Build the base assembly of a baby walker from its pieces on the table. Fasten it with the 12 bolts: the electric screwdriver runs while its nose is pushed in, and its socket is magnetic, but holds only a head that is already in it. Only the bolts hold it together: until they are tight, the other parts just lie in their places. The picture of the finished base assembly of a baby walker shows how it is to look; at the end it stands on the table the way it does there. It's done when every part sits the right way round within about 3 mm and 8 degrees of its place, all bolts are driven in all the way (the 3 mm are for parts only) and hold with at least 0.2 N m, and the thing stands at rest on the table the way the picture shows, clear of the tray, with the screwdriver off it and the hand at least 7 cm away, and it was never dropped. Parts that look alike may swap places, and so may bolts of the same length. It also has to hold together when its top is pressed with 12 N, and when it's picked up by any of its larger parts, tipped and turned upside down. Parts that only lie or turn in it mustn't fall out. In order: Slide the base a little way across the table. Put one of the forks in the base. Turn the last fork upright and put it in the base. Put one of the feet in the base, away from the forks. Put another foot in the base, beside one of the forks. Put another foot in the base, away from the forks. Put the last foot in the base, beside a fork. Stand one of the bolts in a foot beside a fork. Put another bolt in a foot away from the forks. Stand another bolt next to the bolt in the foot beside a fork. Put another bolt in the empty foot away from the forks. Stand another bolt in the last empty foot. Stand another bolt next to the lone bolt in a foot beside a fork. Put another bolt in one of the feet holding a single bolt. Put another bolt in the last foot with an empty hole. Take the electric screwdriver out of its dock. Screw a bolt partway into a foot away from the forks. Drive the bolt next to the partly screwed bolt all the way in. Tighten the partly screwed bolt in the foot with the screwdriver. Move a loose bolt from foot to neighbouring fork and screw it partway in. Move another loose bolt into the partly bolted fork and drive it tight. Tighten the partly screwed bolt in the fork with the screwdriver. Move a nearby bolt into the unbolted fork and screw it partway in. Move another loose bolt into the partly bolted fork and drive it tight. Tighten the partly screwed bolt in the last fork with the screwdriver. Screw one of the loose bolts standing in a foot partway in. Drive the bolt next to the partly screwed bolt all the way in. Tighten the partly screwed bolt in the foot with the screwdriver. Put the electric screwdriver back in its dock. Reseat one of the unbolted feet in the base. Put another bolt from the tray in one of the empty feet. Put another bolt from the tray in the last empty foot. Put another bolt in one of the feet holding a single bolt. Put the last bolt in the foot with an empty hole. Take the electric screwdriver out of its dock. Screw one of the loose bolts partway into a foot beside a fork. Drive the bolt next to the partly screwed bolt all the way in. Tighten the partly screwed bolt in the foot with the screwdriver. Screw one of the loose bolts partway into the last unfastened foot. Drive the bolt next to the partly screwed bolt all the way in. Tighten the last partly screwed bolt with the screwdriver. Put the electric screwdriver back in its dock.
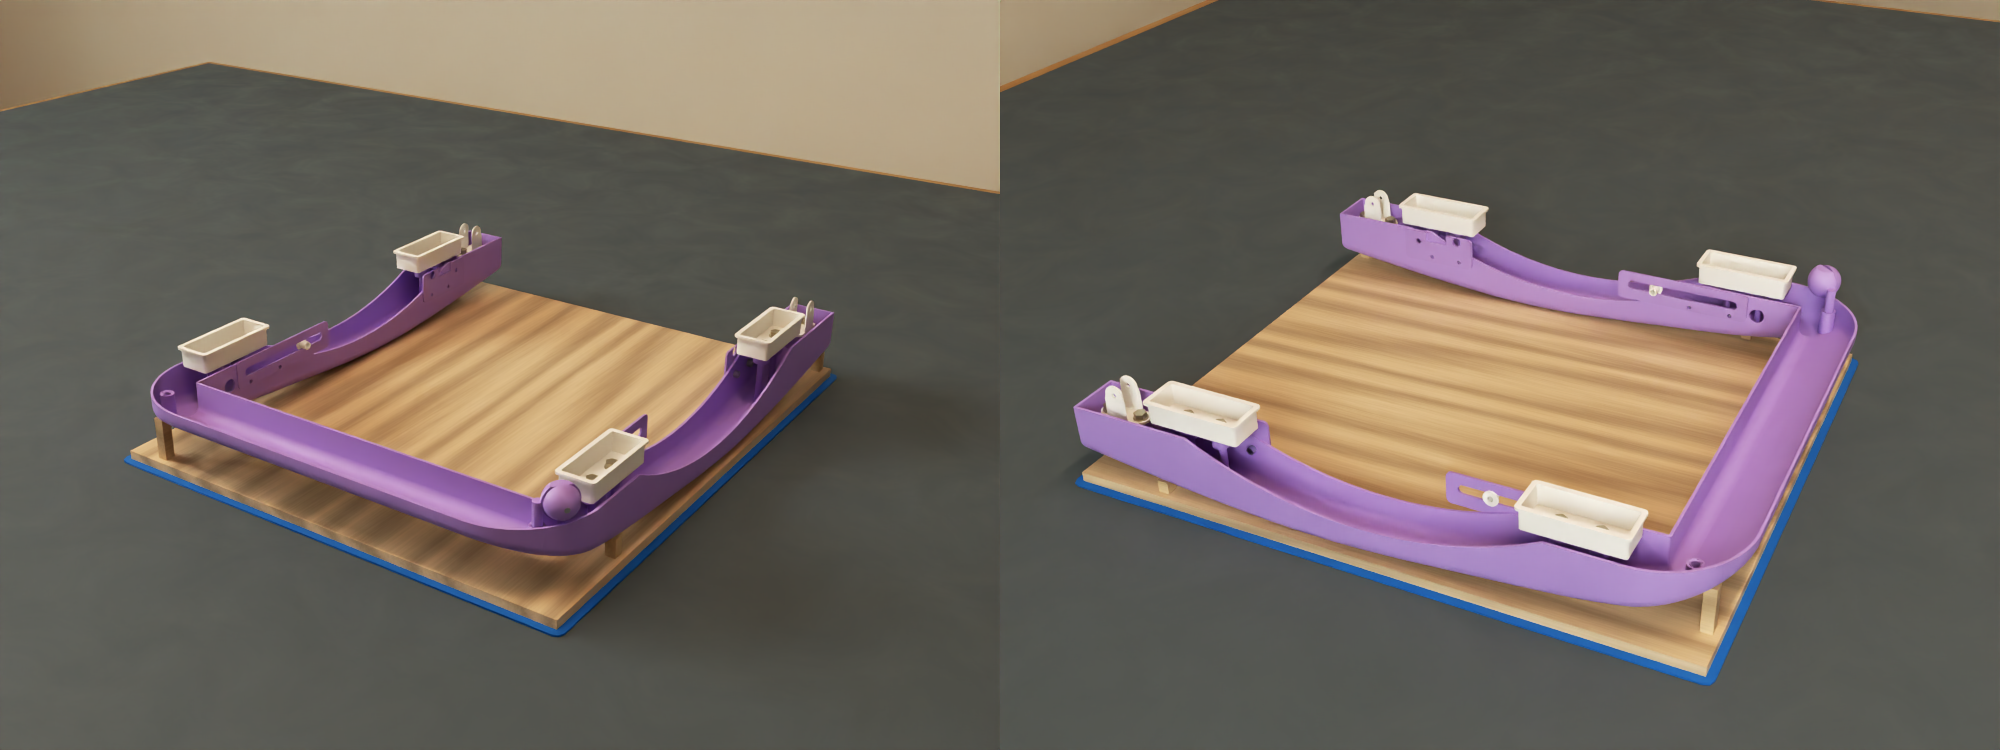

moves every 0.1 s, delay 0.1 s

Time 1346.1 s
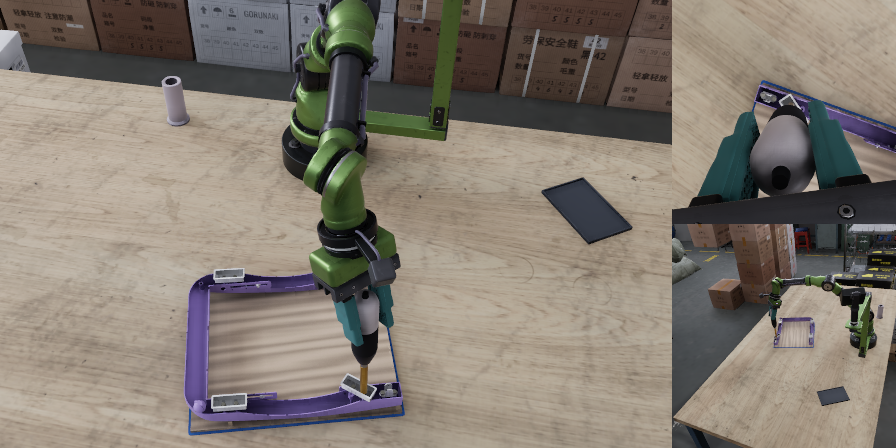C546 R510690388519595476418502443037e505632479

hold
hold
hold
hold
hold
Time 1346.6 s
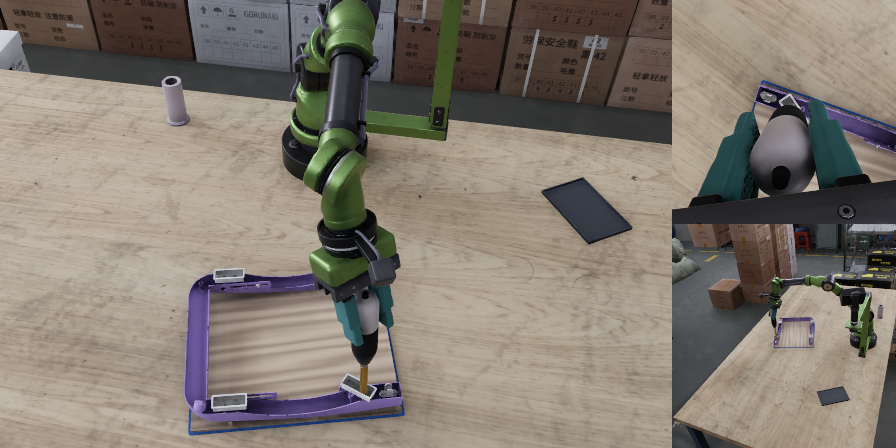C546 R510690388519595476418502443037e505632479

hold
hold
hold
hold
hold
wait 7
